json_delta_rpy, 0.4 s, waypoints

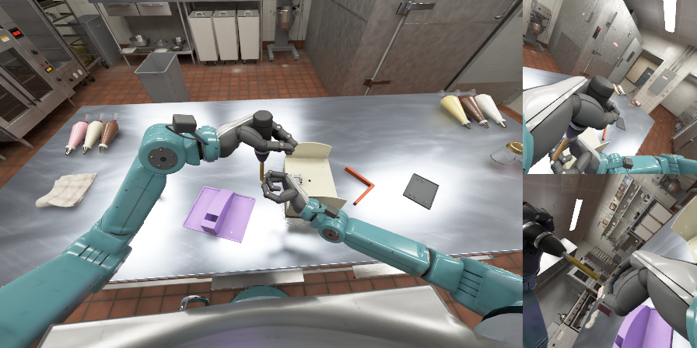R 399 -24 210, 3 99 17, 100 -3 2, 0, tips 18 41 106, 19 53 107, 6 45 64. L 380 -82 371, -39 -89 -24, -91 41 -4, 0, tips 15 -43 123, 21 -48 125, 5 -41 122. Base. Head -5 53. Camera 138 -6 606, 60 -5 -80, -9 -100 0

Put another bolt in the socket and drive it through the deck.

{"right": {"position": {"x": 0.1, "y": 0.1, "z": 0.1}, "thumb": {"thumb_x": 0.2, "thumb_y": 3.9, "thumb_z": -2.8}, "index": {"index_x": 0.0, "index_y": -2.2, "index_z": -1.0}, "middle": {"middle_x": 0.0, "middle_y": 0.1, "middle_z": 0.0}}, "left": {"position": {"x": 4.5, "y": 0.6, "z": -4.6}, "rotation": {"roll": 0.3, "pitch": -0.4, "yaw": 4.7}, "thumb": {"thumb_x": 12.0, "thumb_y": -30.9, "thumb_z": -17.9}, "index": {"index_x": -4.4, "index_y": 33.6, "index_z": -23.8}, "middle": {"middle_x": 1.2, "middle_y": 7.4, "middle_z": -5.7}}, "base": {"forward": 0.0, "left": -0.1, "turn_left": 0.0}, "head": {"pan": -0.1, "tilt": -0.1}}
